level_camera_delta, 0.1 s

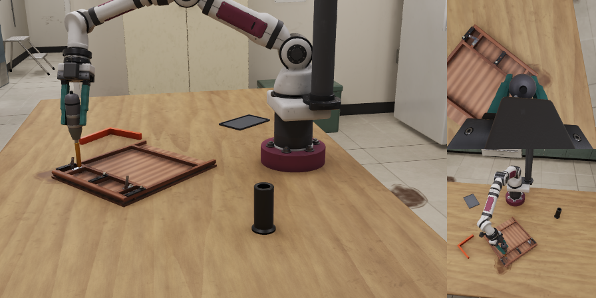R -374 348 1246, -6 92 -39, -99 -1 12, 36. Camera 1254, -1 33 95, 100 2 0

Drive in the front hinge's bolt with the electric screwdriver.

R500503499500500500464
